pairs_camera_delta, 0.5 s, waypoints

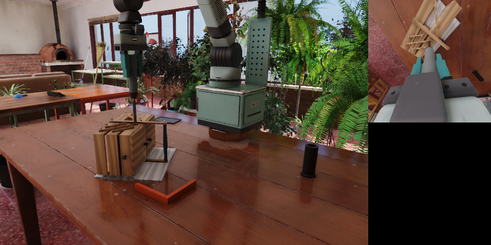R -171 -163 868, 1 96 27, 76 -18 62, 35. Camera 1165, -1 -96 -27

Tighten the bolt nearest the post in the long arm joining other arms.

position x=+0 y=+3 z=+1 rotation rx=+0.0 ry=+0.0 rz=+0.1 grip=-35
